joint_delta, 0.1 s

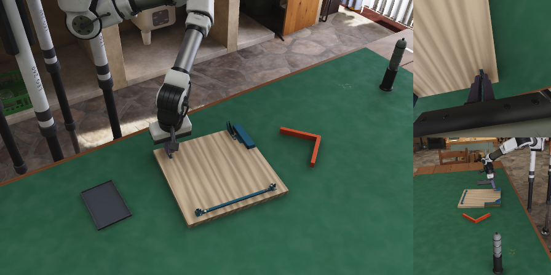R joints -32 109 114 121 76 69 -39, 585 -119 53, -17 14 -98, -64 -77 0, 5. Torso joints 625. Base. Camera 1086 -854 896, -34 66 -67, 89 46 0

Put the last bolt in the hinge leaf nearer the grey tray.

R511489509485506498502501 B500500500
